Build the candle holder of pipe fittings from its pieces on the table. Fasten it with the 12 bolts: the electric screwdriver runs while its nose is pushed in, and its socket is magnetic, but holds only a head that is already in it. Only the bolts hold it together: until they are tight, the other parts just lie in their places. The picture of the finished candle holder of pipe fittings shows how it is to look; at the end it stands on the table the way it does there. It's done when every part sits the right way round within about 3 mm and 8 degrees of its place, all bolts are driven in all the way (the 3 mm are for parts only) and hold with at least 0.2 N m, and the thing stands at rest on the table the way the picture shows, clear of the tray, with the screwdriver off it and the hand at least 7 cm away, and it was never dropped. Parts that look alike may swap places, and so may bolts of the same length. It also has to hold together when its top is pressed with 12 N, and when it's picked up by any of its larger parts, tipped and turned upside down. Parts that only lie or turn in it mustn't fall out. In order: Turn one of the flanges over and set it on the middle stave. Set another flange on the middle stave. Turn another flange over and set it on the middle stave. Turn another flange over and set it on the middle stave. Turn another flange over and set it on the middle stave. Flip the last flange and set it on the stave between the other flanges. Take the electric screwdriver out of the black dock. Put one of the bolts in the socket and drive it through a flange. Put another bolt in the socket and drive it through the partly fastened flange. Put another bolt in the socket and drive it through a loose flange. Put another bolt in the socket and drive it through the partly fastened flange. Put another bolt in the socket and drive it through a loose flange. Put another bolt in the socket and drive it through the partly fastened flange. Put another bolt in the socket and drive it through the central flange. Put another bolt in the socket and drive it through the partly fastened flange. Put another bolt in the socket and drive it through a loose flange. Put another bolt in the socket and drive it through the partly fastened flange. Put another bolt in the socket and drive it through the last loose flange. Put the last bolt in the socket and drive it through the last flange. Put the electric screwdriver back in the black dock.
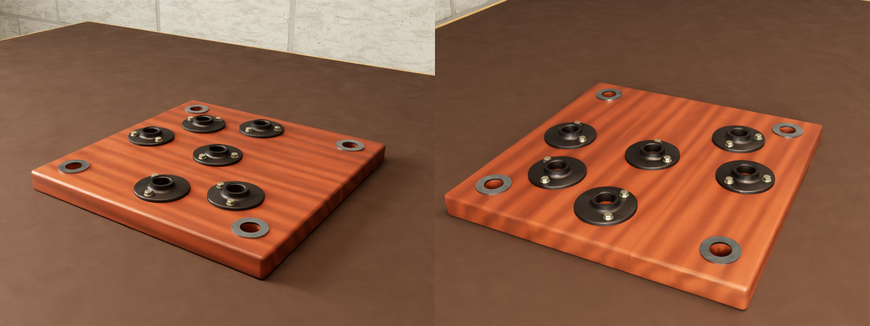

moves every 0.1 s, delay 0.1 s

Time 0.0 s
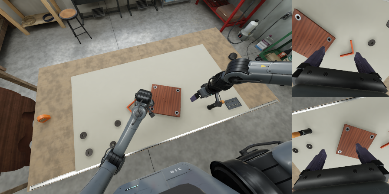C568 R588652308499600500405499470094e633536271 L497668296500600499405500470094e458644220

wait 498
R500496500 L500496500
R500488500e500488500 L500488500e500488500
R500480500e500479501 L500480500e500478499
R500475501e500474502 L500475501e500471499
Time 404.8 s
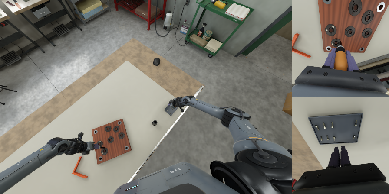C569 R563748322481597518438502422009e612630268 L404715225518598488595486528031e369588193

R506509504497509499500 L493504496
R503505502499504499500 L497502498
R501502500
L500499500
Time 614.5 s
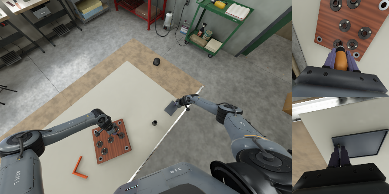C568 R581757326484598514435500424009e608629273 L435721255504597476451523584031e391602238

R499501499 L501501496506500501500
L502500492509500502500e490497490
R499502499 L502499489510500502500
R500503499 L502498489510500502500
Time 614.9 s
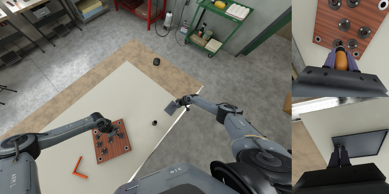C568 R581757326484598514435500424009e608629273 L436721253503599483451516585031e389601235

R500504499 L503498489510500502500
R500502500 L504499489510500503500
L502499493506500502500
L501499498502500500500
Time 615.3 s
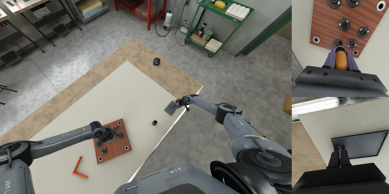C569 R581758325484598514435500424009e607629273 L438720247499600499450500587031e385601229

hold
hold
hold
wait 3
R500502500500500500491 L500500500
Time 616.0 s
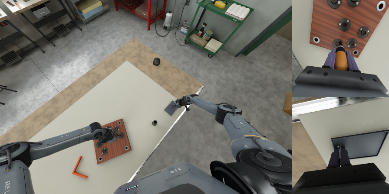C569 R581758325484598514435500424009e607629273 L438720247499600500450500587031e384601228

L499502499
L499503499
L500504499
L500504500
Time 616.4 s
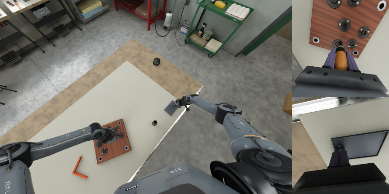C568 R581758325484598514435500424003e607629273 L438722247499600500450499587031e384602228

L500503500
L500504499
L500504499
L500504499
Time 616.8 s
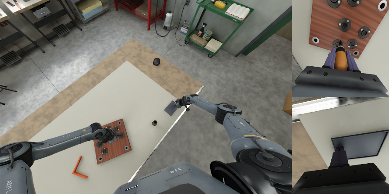C568 R581758325484598514435500424003e607629273 L438722247499600500450499587031e385603228

L500504499
R500501500 L500504499
R500499500
R500495500 L500504499
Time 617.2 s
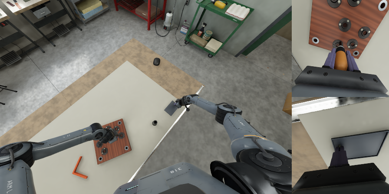C568 R581758325484598514435500424003e607629273 L438723247499600500450499587031e385603228

R500489500
R501485500 L500504499
R501484500
R500485500 L500504499
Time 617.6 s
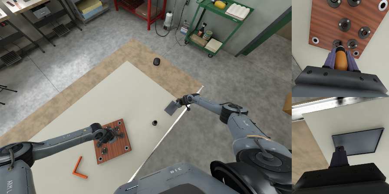C568 R581754325484598514435500424003e611627272 L438723247499600500450499587031e385603228

R500488500 L500505499
R500492500
hold
hold
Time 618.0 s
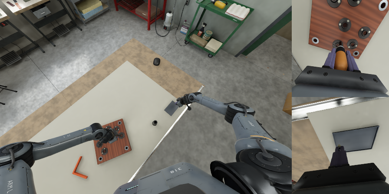C568 R581748326484598514435500424003e616624272 L438723247499600500450500587031e385603228

hold
hold
hold
hold
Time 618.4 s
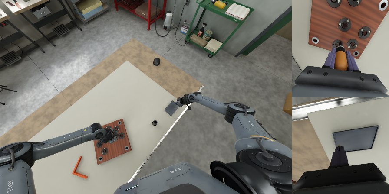C568 R581748326484598514435500424003e616624272 L438723247499600500450499587031e385603228

hold
hold
hold
hold
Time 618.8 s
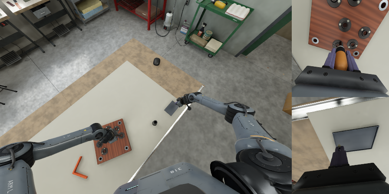C568 R581748326484598514435500424003e616624272 L438723247499600500450499587031e385603228

R501500499
hold
hold
hold
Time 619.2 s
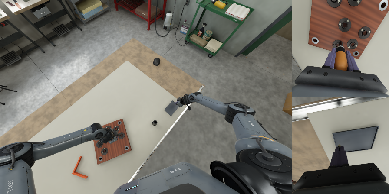C568 R581748325484598514435500424003e616624272 L438723247499600500450499587031e385603228

R500500500
hold
hold
hold
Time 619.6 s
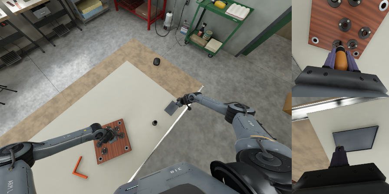C568 R581748325484598514435500424003e616624272 L438724247499600500450499586031e385603228

hold
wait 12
R497499498501496500500 L500500499
R491498495503491501500 L500497499
R483496490506483501500e508494498 L503492500
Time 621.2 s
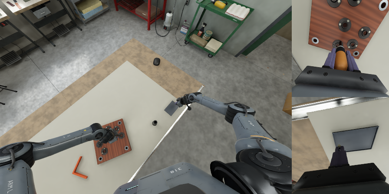C568 R580748325483598514437500422003e616623272 L438723247499600500450499587031e385603228

R477494486510475502500 L506484502501500500500
R469491484514468502500 L515476506501500499500e500489508
R463490480517464501500 L521472509502500499500
R460489479519462500500 L529470513503500498500
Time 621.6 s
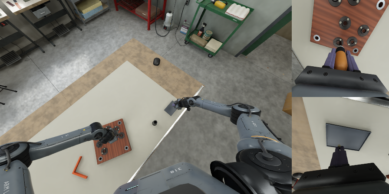C568 R570745319475595520468512406003e620621270 L441717248499600501450498587031e384600229

R462489478521462499500 L534470515503500498500
R462489478522463499500 L537469517503500498500e517494527
R463489479523464498500e498502500 L539469518504500498500
R461488479525465496500 L539471518504500498500
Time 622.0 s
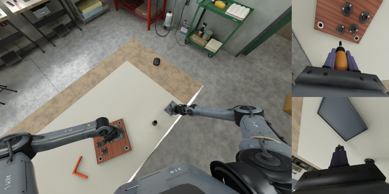C569 R553740310461587531523541412003e623620268 L455704254502600506450496586031e389598238

R460487480527466495500 L540475518504500498500
R461488478528467494500 L542481518504500498500
R462488478529468493500 L544487519505500498500
R462489478530470492500 L543493518504500498500e535504524
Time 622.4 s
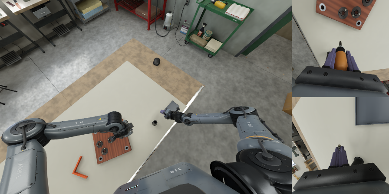C569 R536735300449576540563565458003e620623268 L473693263505599513450492586031e401597250

R461489476531471492500 L538498516504500498500
R461491477532473491500e474519499 L528499512
R461495478533474490500 L519499507502500499500
R460498479535476489500 L509499504
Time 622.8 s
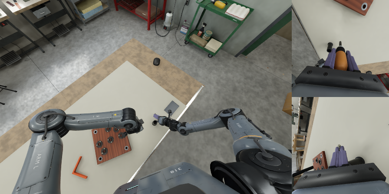C568 R519730290438563548577560521003e611630268 L490691269508598518449489585031e414599258

R461500478535477489500
R465501479532481489500
R471502483529485490500
R479502487522489493500
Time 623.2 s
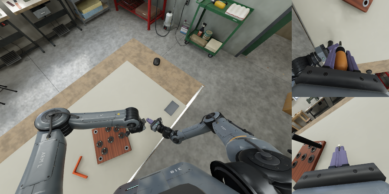C569 R502730281430547554569524569003e595641264 L492691270508598519449488585031e416599259

R486501491514493495500
R493500497507497497500
R498500499
hold
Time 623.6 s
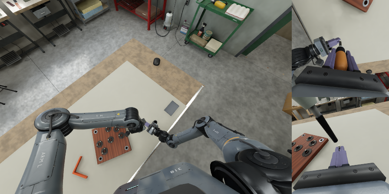C569 R496730277427540556561501579003e587645260 L492691270508598519449488585031e416599259

hold
hold
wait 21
L500501500
L500505501
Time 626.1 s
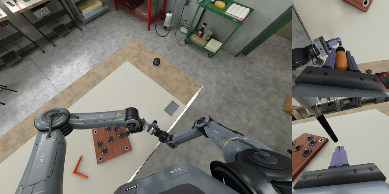C569 R496730276427540556561500579003e587646260 L492691270508598519449488585031e416599259

L500508501
L501508501
L500506501
L500504501
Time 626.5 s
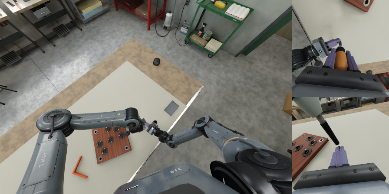C569 R496730276427540556561500579003e587646260 L492695271508598519449488585031e417601258

L500503501
L500502501
L500501500500502500500
L500500501501505501500
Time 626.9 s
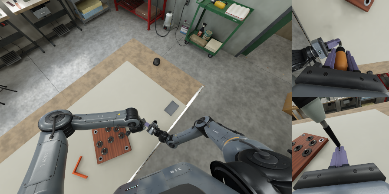C569 R496730276427540556561500579003e587646260 L492696271508598519449488585031e417602258

L501500502500508502500
L501500503499510503500
L502499504498512504500
L503498505497516505500e513490511
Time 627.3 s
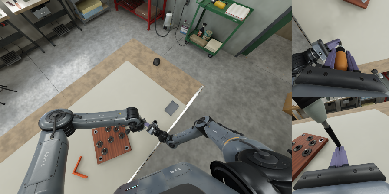C569 R496730276427540556561500579003e587646260 L493697272508598518458487590031e418601259

L504498507496519505500
R500499501500499500500 L504498508495521505500
L504498508494524505500
R500500500 L504499507494527505500
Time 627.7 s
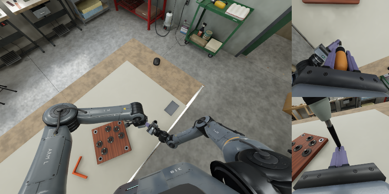C569 R496729276427540556561500579003e588645260 L494696274504599510483491598031e425596264

L503499505496529503500e517488508
L501499502498529501500
L500500501500530500500
L500500500501531500500
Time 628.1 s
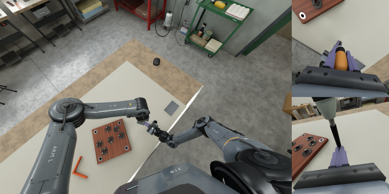C569 R496730277427539556561500580003e587645260 L495696277499600501530499595031e431592267

L500499500500531500500
L500499500500530500500e505488504
L500499500500530500500
L500500500500530500500
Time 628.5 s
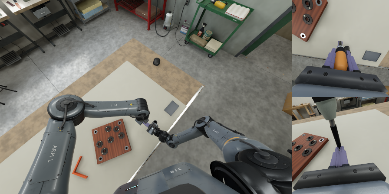C569 R496730276427540556561500580003e587645260 L495696277500600501566499575031e433588269

L500500500500529500500
L499500500501526500500
L499500500500519500500
L500500500500508500500
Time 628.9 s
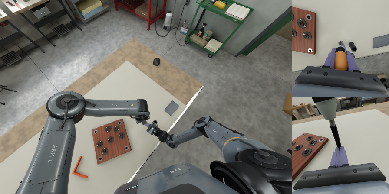C569 R496730276427540556561500580003e587645260 L495696277500600502594499534031e435584270

hold
hold
hold
hold
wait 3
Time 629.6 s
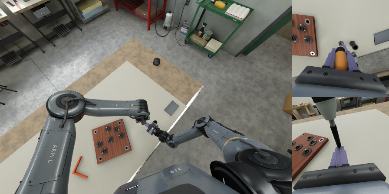C569 R496730276427540556561500580003e587645260 L495696276500600502596500528031e436584270

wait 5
R500500500500500500514
R500500500500500500507
hold
hold
hold
hold
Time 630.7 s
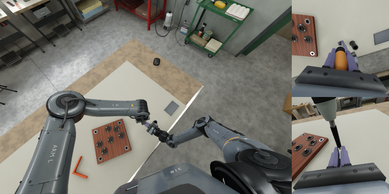C569 R496730276427540556561500580009e587645260 L495697276500600502596499528031e436584270

L500498500
R502500498 L499497500
R505501496 L498495500
R510500495497501500500 L493495497499500500500e494493500
R515499496493503500500 L486498493498501500500
